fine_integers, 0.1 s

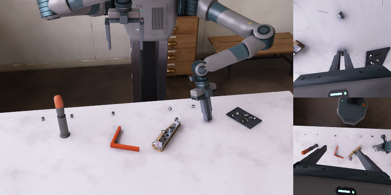R 509 -114 391, 0 0 -100, 0 100 0, 128. L 550 280 15, 28 19 -94, -56 83 0, 15. Base. Camera 1829 -33 1032, -82 1 -57, 1 100 -1
50899,-11377,39076,10,-31408,42,12800,55028,27971,1537,-8218,26813,1468,1457,0,0,0

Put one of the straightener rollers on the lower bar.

50936,-11366,39068,8,-31403,48,12800,55072,27865,1928,-8400,26781,1491,1271,-7,1,0
